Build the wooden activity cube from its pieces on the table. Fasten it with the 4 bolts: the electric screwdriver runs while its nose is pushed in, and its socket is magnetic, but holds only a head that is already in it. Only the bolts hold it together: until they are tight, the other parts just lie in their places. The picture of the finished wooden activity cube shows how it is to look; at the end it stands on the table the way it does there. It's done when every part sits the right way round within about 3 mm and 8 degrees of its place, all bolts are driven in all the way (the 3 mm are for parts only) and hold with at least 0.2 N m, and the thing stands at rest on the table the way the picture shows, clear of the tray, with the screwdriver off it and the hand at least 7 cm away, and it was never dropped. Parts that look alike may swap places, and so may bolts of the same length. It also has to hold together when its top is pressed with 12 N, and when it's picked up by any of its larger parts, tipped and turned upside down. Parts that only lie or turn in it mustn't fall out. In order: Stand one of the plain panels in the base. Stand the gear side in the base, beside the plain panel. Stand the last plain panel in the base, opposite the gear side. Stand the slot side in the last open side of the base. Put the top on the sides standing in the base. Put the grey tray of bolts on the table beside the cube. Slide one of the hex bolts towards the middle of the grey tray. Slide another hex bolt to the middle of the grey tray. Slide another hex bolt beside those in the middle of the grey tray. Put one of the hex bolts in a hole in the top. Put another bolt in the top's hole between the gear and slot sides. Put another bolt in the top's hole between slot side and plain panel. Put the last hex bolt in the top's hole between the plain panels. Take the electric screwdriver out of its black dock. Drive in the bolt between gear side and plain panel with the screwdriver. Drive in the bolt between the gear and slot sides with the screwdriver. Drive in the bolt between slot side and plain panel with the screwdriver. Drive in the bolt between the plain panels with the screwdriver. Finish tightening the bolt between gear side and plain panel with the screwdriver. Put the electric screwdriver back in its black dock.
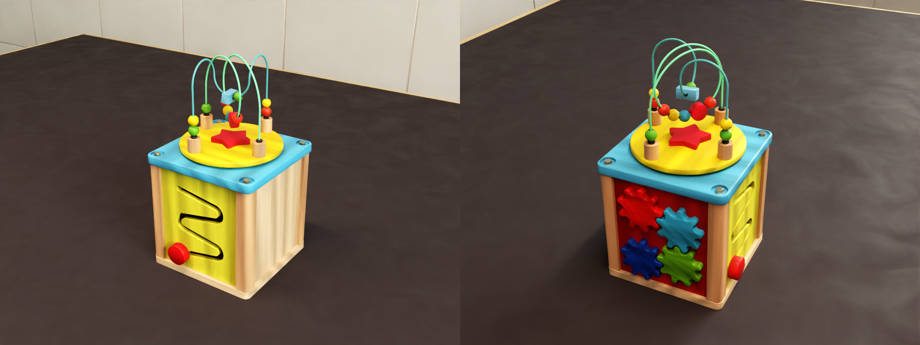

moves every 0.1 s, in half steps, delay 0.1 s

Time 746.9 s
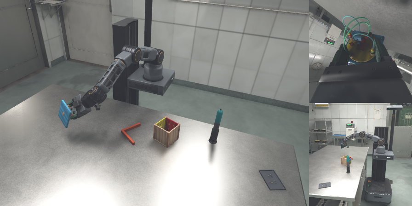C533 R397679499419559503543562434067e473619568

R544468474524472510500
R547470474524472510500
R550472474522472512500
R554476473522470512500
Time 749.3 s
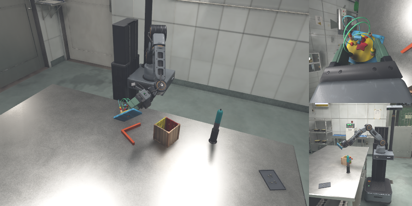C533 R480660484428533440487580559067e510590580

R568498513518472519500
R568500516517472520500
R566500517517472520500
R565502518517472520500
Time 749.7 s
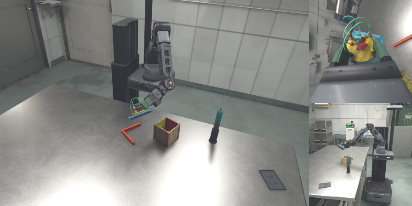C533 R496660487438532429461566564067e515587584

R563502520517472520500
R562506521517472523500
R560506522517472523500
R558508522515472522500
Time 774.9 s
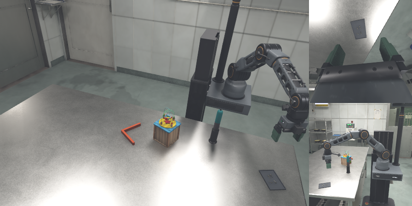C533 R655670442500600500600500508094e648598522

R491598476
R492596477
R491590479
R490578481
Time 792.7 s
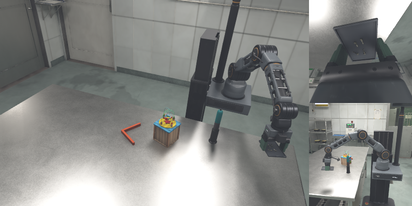C533 R641673443500599487600499492078e642590530

R444430563490520501500
R442438567490522501500
R439442570490524498500
R438448571490526498500
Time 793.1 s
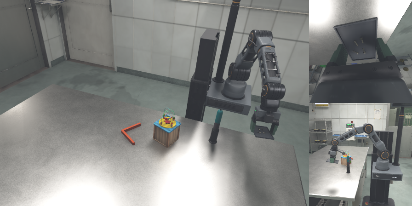C533 R629660456497598480597498477078e638578546

R436454572490526501500
R433460572490526501500
R429466576490528501500
R426472579490532501500
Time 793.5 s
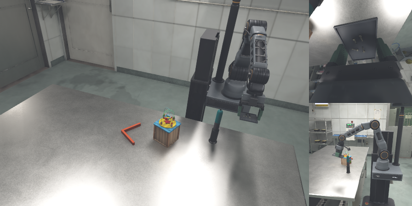C533 R615651471493596474591495459078e637571563

R428478581492532500500
R428486578492534500500
R426494576493536501500
R428500578494536500500
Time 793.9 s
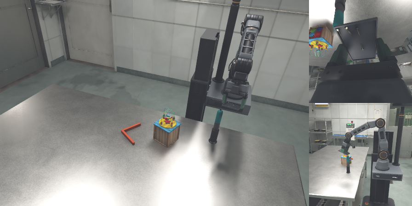C533 R598649490486594470577492436078e639569575

R428510578496536499500
R431522578499538499500
R432532574501538499500
R436542572503536494500
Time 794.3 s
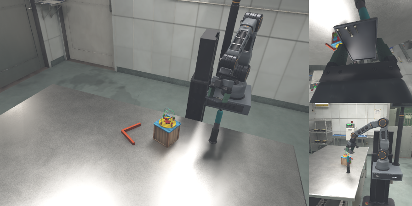C533 R585653504480594473560490420078e640568579

R442556567506534492500
R449568563507534490500
R456578556510530487500
R465586547512526486500
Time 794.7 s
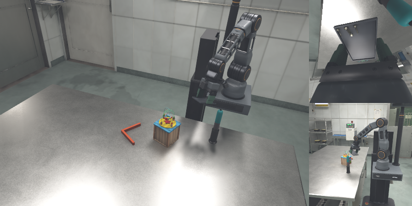C533 R574666518481596482538490408078e632570574

R474592536513520485500
R481596526514514483500
R488596520515510480500
R491586514512506483500
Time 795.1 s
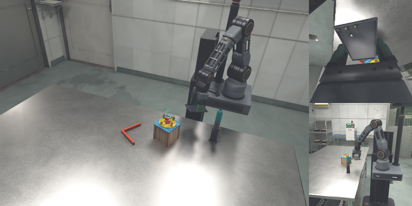C533 R568687525491599493524496403078e616576563

R496564510510504487500
R497538506507502493500
R500514503
hold
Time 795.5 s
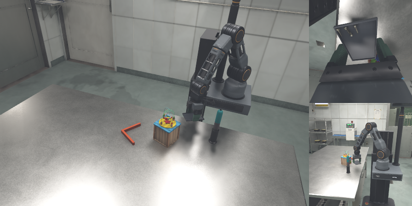C533 R567700527499600500522500402078e608582557

hold
hold
hold
B495500500
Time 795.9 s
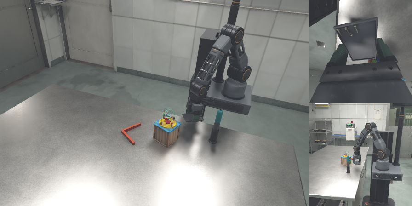C533 R567700527499600500522500402078e608581557

B486500500
B473500500
B462500500
B452500501
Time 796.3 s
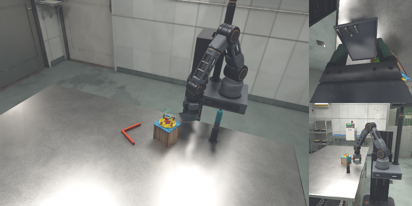C533 R558700530499600500522500402078e599581561

B444500501
R500496500 B437500501
B434500500
B433500501
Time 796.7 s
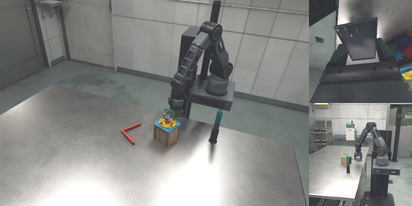C533 R534700539499600500522500402078e575582569

B435500501
B438500501
B444500500
B453500500
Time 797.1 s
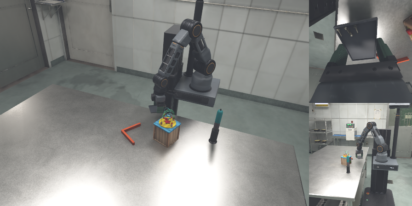C533 R509700548499600500522500402078e550582578

B464500500
B475500500
B488500500
hold
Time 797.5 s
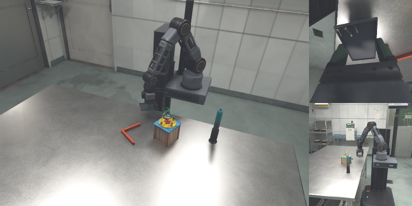C533 R499700552499600500522500402078e539582582

hold
hold
hold
hold
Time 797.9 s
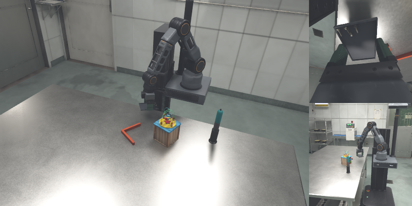C533 R499700551499600500522500402078e540582582

hold
hold
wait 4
R500496500
R500514500
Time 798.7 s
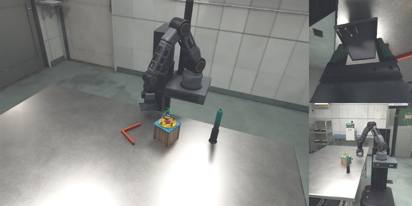C533 R499700551499600500522500402078e540582582

R499534499
R497550500
R497550500
R500538500
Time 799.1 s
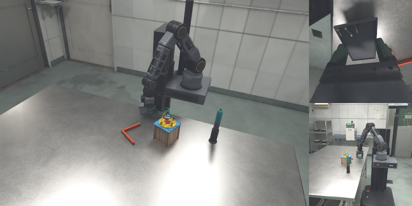C533 R499710551499600500522500402078e534587577

R500524500
R500516500
R500514500
R500512500
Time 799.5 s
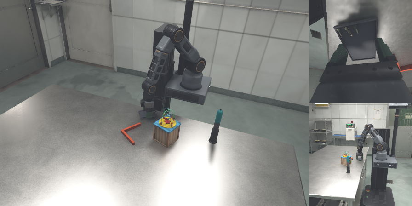C533 R498716551499600500522500402078e531591575

R500510500
R500504500
hold
hold
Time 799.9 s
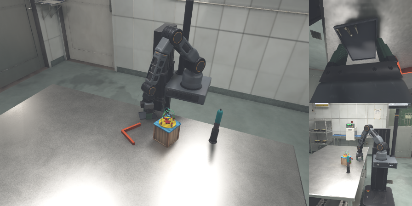C533 R498717551499600500522500402078e530592574

hold
hold
R501508499500500500516
hold
hold
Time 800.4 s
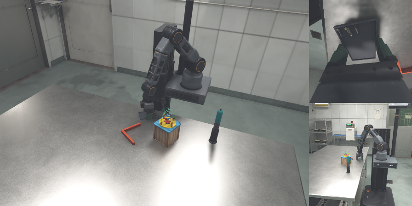C533 R499718551499600500522500402087e530592574

R500504500
hold
hold
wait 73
R500488500500500500460
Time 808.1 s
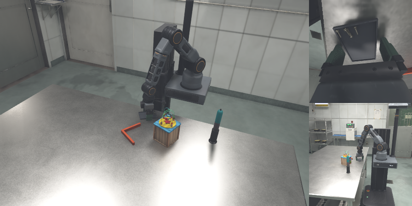C533 R498718551499600500522500402094e529592574

R500466500500500500460
R501452499500492500460
R506450500499480501500
R507458502499470501460
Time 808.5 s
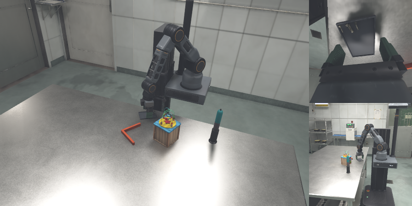C533 R499711551499600500526500403084e534587578

R507468502499464501460
R507478499500462500460
R509482497500462500460
R511482497497462500460
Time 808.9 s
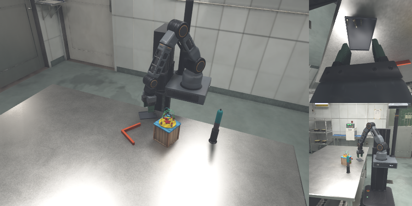C533 R501704551498600499553500415047e538583580

R513484499497462500462
R514486500499462501500
R514488500499462501500
R513490499499462501500
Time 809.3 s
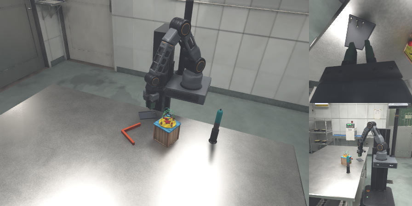C533 R503701551498600497572499431015e542581582

R514494500500462500500
R513494499500462500500
R513496499499462501500
R514500500497462500500
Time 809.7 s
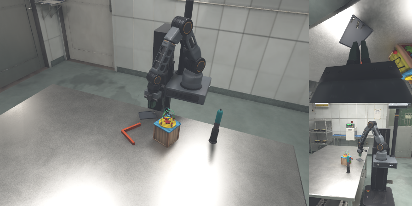C533 R506699551499600496589499454007e544579583

R514502500497462500500
R513504499499464501500
R513506499499464501500
R511508500499462501500
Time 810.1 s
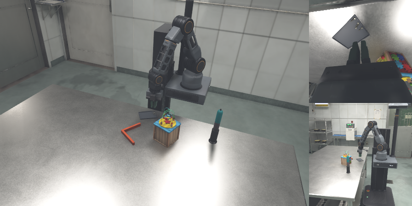C533 R509700550499600494598500480007e544579583

R511510500499462501500
R511514500499462501500
R510516499500462500500
R507524499500464500500
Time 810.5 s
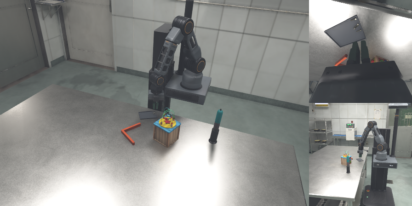C533 R511703550500600493600501508007e543580581

R506534500497470500500
R504540501497480500500
R501540501
R500530500
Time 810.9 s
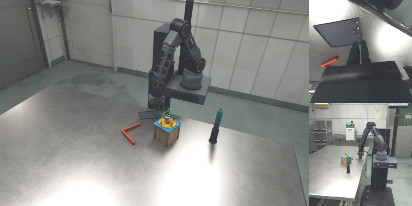C533 R512711551501600493596501527007e539584577

hold
R500502500
hold
hold
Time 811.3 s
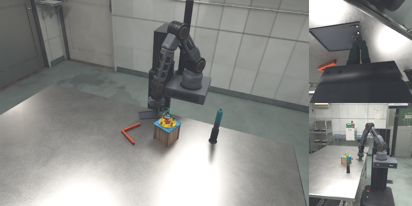C533 R512713551501600493596501526007e537585576

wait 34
R500508497
R500516497
R501516499
R503512500
hold
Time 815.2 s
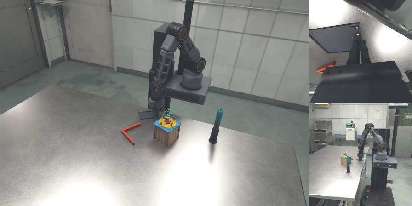C533 R512715550501600493596501526007e536587575

R500502500
R500502500
hold
hold
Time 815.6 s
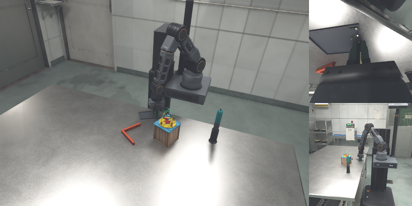C533 R512716550501600493596501526007e536587575

hold
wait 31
R500502500500498500493
hold
R500502500500500500500
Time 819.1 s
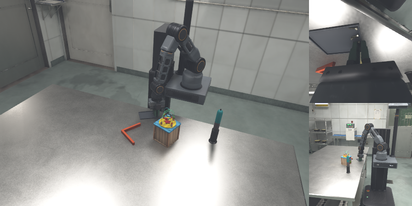C533 R512716550501600493596501527007e536587575

hold
hold
hold
hold
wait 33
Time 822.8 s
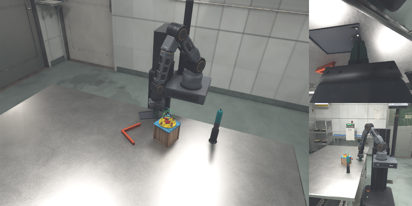C533 R512716550501600493596501527002e536587575

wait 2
R500500500500502500500
R499494499500506500500
R494490497500512500500
R492492497500518500500
R487498496500522500500
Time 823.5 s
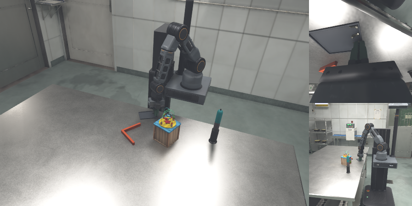C533 R511714550500600493599501517002e536587575

R489500494500524500500
R489502494500524500500
R489500494500524500500
R487500496500524500500
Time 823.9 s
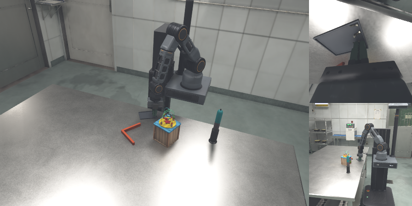C533 R509715548499600493600501501002e536587575

R487500496500524500500
R487500496500524500500
R489500494500524500500
R490500496500524500500
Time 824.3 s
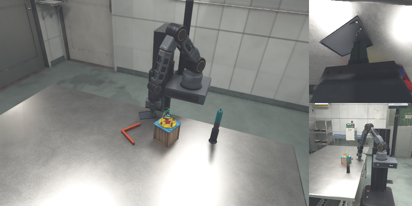C533 R506714547498600493599501484002e535588575

R490500496500524500500
R487500496500524500500
R486500494500524500500
R487500496500524500500
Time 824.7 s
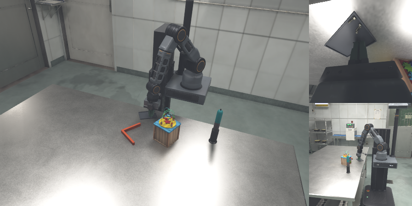C533 R503714546497600493593500464002e534589574

R490500496500522500500
R492502497500516500500
R494506497500508500500
R499508499500504500500
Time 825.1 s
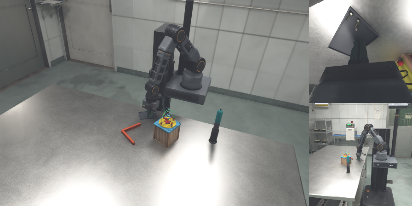C533 R502715546496600493589500455002e533590574

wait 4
R500500500500500500515
R500500500500500500507
hold
hold
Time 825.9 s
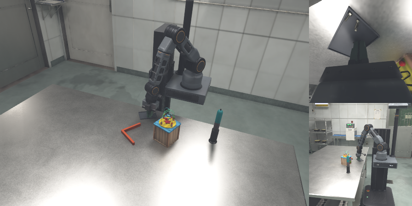C533 R502716546496600493589500455008e533590573

hold
hold
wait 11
R499488501
R499472501
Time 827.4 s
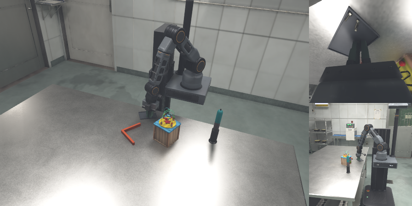C533 R502715546496600493589500455008e533590574

R503460503500490500500
R507458504500478500500
R510462507500468500500
R513468510500464500500
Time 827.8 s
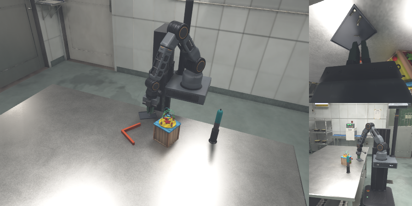C533 R503706547497600493596501471008e538584578

R514474514500462500500
R514480514500460500500
R517486514500460500500
R518490516500460500500
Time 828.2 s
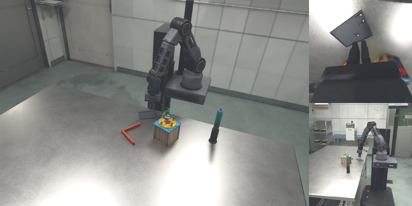C533 R507702550499600492600501499008e542580582

R519496517500462500500
R518502516500462500500
R517508514500460500500
R512514513500460500500
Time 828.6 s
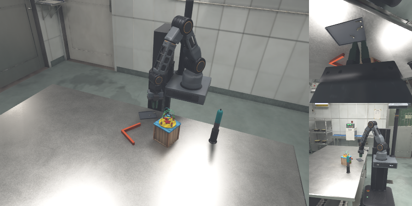C533 R510702553501600492597501525008e543579583

R511524512500464500500
R510536510500470500500
R504542507500480500500
R501542504
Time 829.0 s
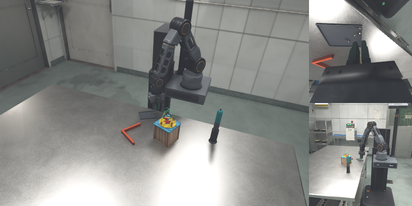C533 R512709555503600493589501545008e539582581

R500530500501498501500
hold
R500502500500500500500
hold
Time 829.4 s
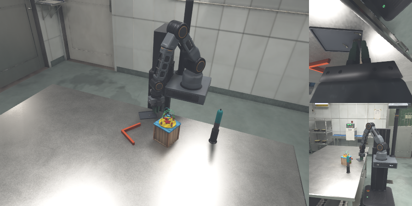C533 R512713555502600493589501546008e536585579

R500500500
hold
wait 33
R500508500
R501516499
